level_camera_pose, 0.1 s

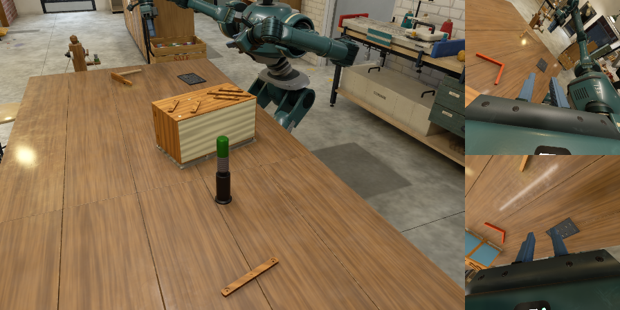R -380 380 1695, 17 95 -25, -3 26 97, 32. L 3 304 1248, -56 34 75, 59 -47 65, 30. Base. Camera 1373, 0 53 85, 100 0 0
R405595674517595475497526597032 L501576562444534575559453565030 B500500500

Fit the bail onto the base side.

R396603678512597479480523595032 L501576562444534575560453565030
